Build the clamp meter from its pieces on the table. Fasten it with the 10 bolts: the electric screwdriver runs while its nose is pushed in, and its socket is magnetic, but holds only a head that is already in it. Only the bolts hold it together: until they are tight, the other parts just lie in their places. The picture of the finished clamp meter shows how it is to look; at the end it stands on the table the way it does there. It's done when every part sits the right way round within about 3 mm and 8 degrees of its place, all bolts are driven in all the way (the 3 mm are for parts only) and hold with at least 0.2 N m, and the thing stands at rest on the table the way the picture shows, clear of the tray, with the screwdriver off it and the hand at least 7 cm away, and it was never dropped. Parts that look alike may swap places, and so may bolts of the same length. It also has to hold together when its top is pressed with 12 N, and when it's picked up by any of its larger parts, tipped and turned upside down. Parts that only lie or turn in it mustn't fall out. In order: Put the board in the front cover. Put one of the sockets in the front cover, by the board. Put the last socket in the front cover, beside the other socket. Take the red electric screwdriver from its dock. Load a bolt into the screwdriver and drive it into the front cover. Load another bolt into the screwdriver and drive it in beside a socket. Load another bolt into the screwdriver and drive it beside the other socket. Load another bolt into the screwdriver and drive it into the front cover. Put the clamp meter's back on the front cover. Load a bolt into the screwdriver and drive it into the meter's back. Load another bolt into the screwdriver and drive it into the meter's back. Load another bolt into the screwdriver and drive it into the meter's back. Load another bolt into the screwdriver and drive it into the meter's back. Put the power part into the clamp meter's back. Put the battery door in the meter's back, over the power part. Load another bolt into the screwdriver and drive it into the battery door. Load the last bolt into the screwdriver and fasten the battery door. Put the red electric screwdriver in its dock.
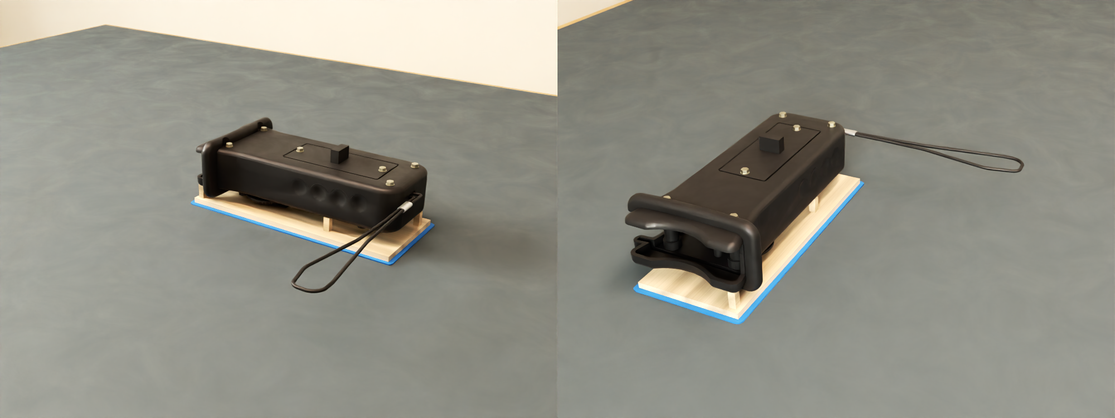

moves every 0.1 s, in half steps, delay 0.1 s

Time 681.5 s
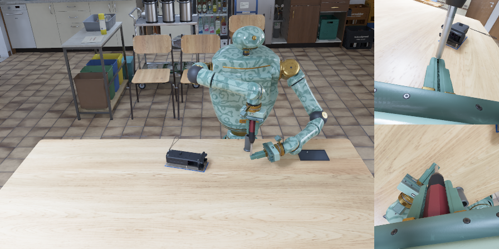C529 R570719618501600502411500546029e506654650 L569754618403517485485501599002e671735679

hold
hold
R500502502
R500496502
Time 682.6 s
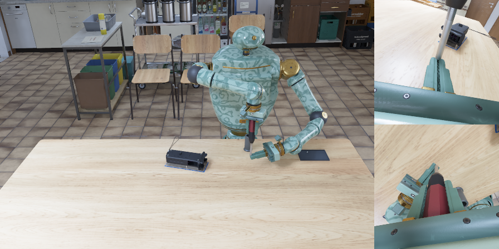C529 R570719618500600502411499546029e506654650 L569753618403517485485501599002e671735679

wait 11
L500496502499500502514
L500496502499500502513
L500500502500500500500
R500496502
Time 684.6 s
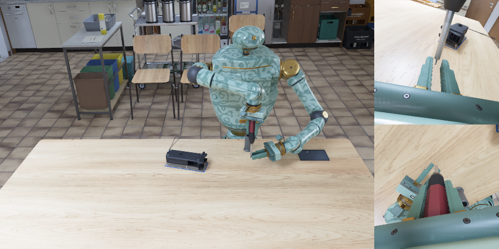C529 R569719618501600502411500546029e505654650 L573753619403519485485500599015e675733680

R463486507 L569490528519496475500
R441482510 L583490537526494465500
R423478513 L594494541531492457500
R413476513 L600498539532488453500
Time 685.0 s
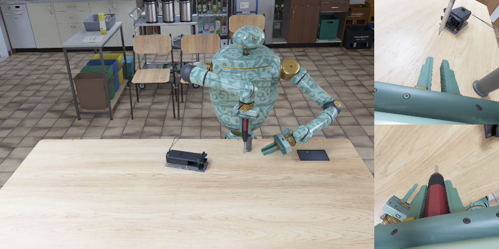C529 R557716620501600502411500546029e494651653 L591751626411544486478487597015e692715681

R405472517 L600502539533484451500
R402470520 L596506538531484449500
R400474521 L599510542529482450500
R401482518 L604512545527480450500
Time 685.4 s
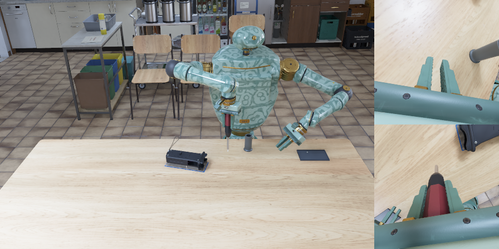C529 R536711624501600501411500546029e475649663 L613752635436576490459477588015e703699686

R403486518 L605512542525478451500
R400488519 L607514540522476449500
R398490521 L606522538520474448500
R398492521 L602526537516474449500
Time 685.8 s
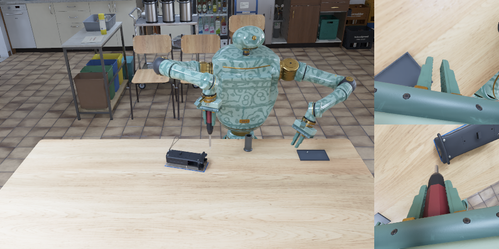C529 R514709628501600502411500546029e460650676 L636756643470595495436483575015e707691692

R398496519e447508562 L588522532513478453500
R399500517 L573518527509482463500
R397502515 L548512519506488474500
R397506515 L526506512504492484500
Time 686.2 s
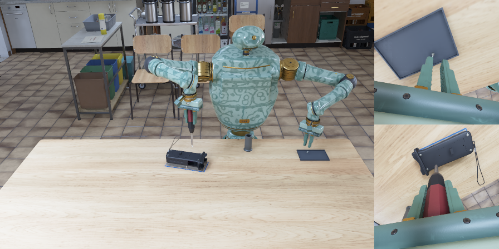C529 R492709632501600502411500546029e449653690 L651760649496600499423498564015e708690694

R409514514
R423520515e473536540
R449522510
R471524507 L502500501
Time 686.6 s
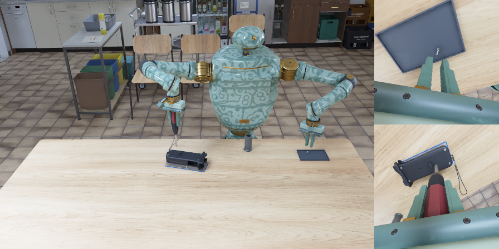C529 R475714635501600502411500546029e443661699 L652760649499600500422499563015e708690693

R486518503
R495510503
hold
hold
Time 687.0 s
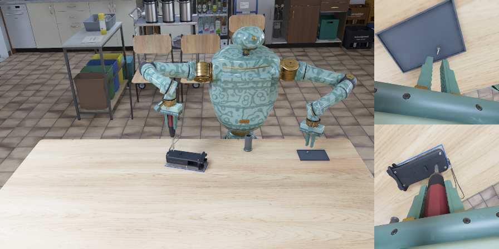C529 R473717635501600502411500546029e442662700 L653760649499600500422499563015e708690693

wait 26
R500498502
R499500502
R496504501
R496506501
R496506501
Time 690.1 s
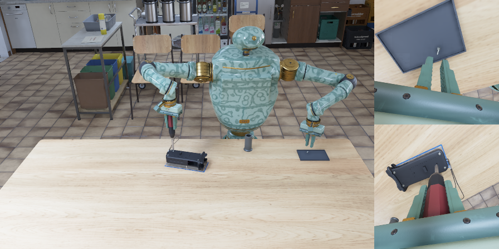C529 R473718635501600502411500546029e442663700 L653760649499600500422499563015e708690693

R498506500
R498506500
R500504500
R500504500
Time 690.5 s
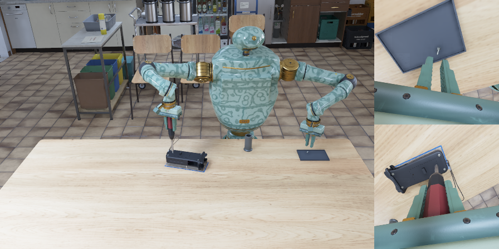C529 R472720635501600502411500546029e442664700 L653760649499600500422499563015e708690693

R500504502
R500508502
R500496502
hold
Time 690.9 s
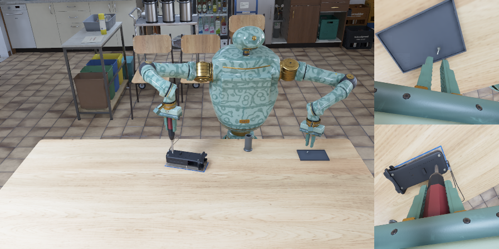C529 R472721635500600502411500546029e442664700 L653760649499600500422499563015e708690693

hold
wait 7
R500498500
hold
hold
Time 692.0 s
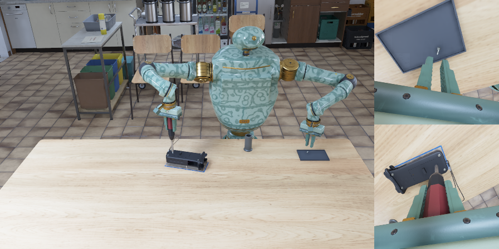C529 R472720635501600502411500546029e442664700 L653760649499600500422499563015e708690693

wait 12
R502498500
hold
hold
R502496501
hold
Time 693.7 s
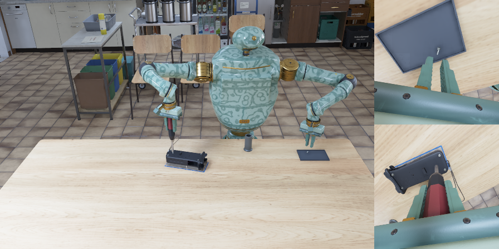C529 R472720635501600502411500546029e442664700 L653760649499600500422499563015e708690693

R501496504
R497496505
R495498503
hold
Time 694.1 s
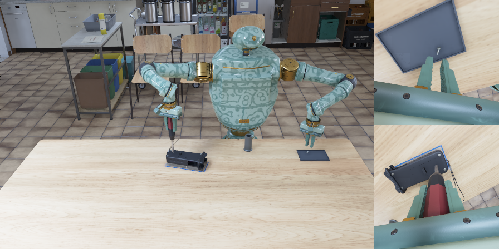C529 R472720635501600502411500546029e441664700 L653760649499600500422499563015e708690693

R500498498
hold
R503500497
hold
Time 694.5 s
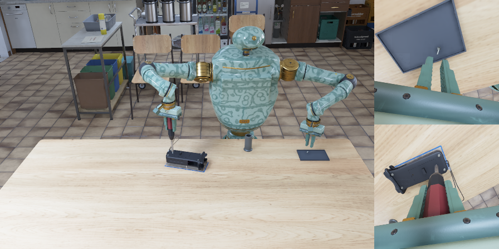C529 R472720635501600502411500546029e442664699 L653760649499600500422499563015e708690693

R500498500
hold
hold
hold
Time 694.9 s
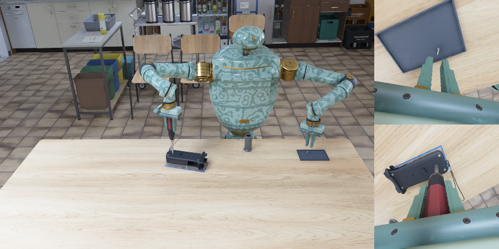C529 R472720635501600502411500546029e442664699 L653760649499600500422499563015e708690693

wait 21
R500500502
R501500504
hold
R499500502
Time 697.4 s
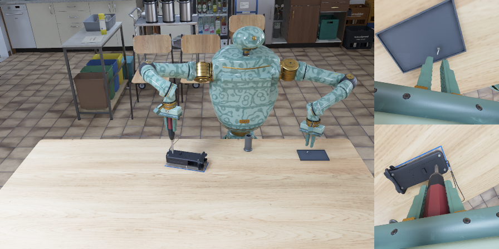C529 R472720635501600501411500546029e442664700 L653760649499600500422499563015e708690693

R498500500
hold
R500500498
R501500498
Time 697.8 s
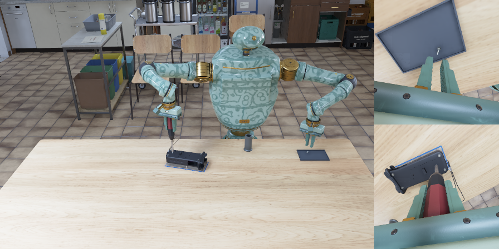C529 R472720635501600502411500546029e442664700 L653760649499600500422499563015e708690693

R504500499
hold
R502500501498500499500
R500502502
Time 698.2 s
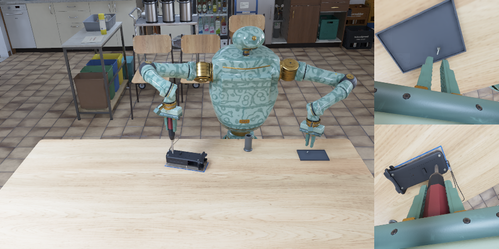C529 R472720635500600502411499546029e442663699 L653760649499600500422499563015e708690693

R499504502
hold
R500506498
R500506500
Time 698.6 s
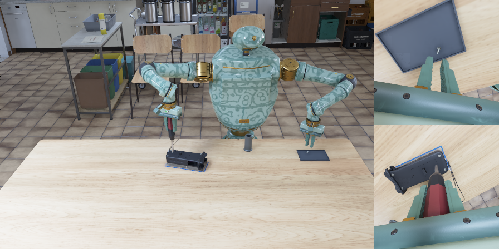C529 R472720635501600502411500546029e442664700 L653760649499600500422499563015e708690693

R500506500
R498498500
hold
hold
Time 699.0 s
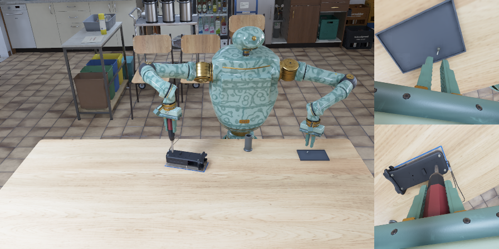C529 R472721635501600502411500546029e442664700 L653760649499600500422499563015e708690693

hold
hold
hold
hold
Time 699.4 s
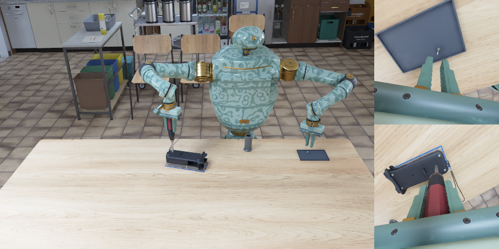C529 R472721635501600502411500546029e442664700 L653760649499600500422499563015e708690693

hold
hold
hold
hold
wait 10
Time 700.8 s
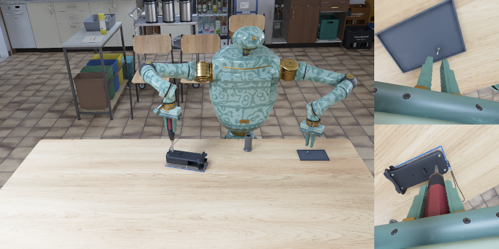C529 R472721635501600502411500546029e442664700 L653760649499600500422499563015e708690693

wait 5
R500498502
R500500500
R498498500
R500496500
R502496500
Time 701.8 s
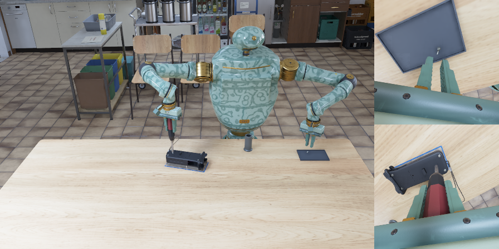C529 R472721635501600502411500546029e441664700 L653760649499600500422499563015e708690693

hold
R502498501
R503496503
R501496504
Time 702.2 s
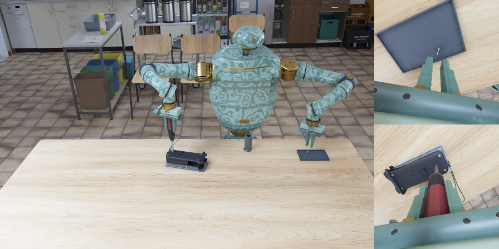C529 R472721635501600502411500546029e442664700 L653760649499600500422499563015e708690693

R499496502
R496498501
R496498499
R498500499
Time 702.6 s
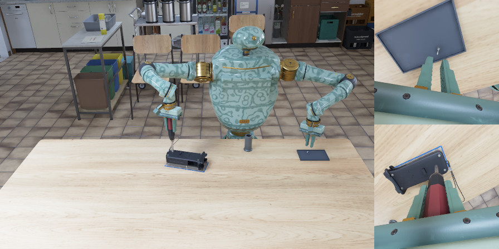C529 R472721635501600502411500546029e441664700 L653760649499600500422499563015e708690693

R500500500
R502500501
R502502501
R500504500
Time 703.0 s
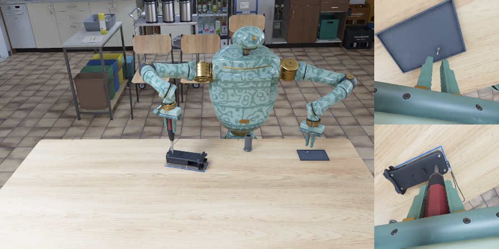C529 R472722635501600502411500546029e441664700 L653760649499600500422499563015e708690693

R500502500
R500498500
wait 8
R500502500
R500504500
hold
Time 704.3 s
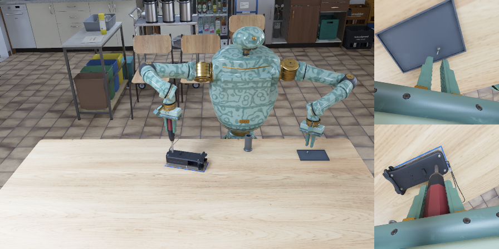C529 R472722635501600502411500546029e441665700 L653760649499600500422499563015e708690693

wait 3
R500504500
R500506500
R500506500
R500506500
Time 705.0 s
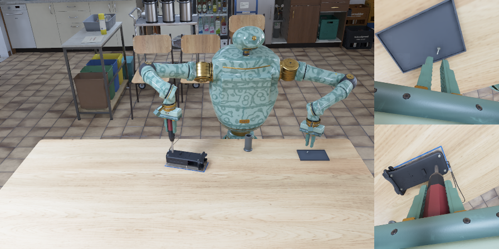C529 R472723635501600502411500546029e441665700 L653760649499600500422499563015e708690693

R500506500
hold
R498506500
hold
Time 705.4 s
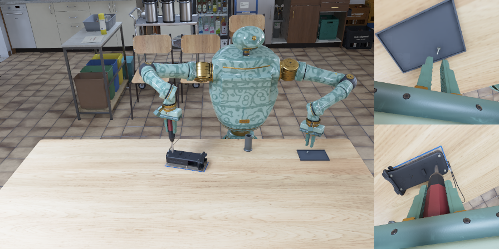C529 R472723635501600502411500546029e441665699 L653760649499600500422499563015e708690693

R500508500
hold
hold
hold
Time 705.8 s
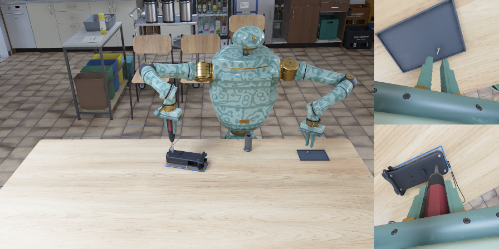C529 R472723635501600502411500546029e441665699 L653760649499600500422499563015e708690693

hold
R498506500
R498508500
hold
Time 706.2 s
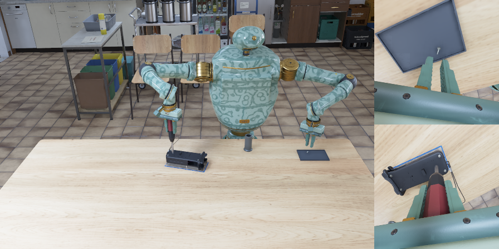C529 R472723635501600502411500546029e441665700 L653760649499600500422499563015e708690693

hold
hold
hold
R500508500
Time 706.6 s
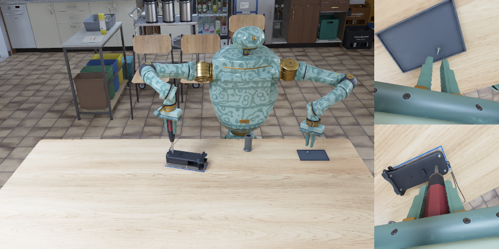C529 R472723635501600502411500546029e441665700 L653760649499600500422499563015e708690693

hold
hold
hold
hold
